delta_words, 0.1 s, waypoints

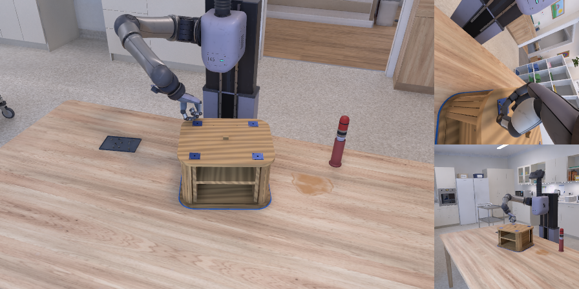R -79 715 1208, 11 96 -26, 84 5 54, 0, tips 15 34 90, 16 45 91, 6 36 59, -8 35 52. Base. Camera 912, 0 56 83, 100 -1 0

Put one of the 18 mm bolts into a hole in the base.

R right 59 up 1 near 24 tipnear 2 cw 14 tipright 3 open 1t500501500i500499499m500500499r500500500 B500499500
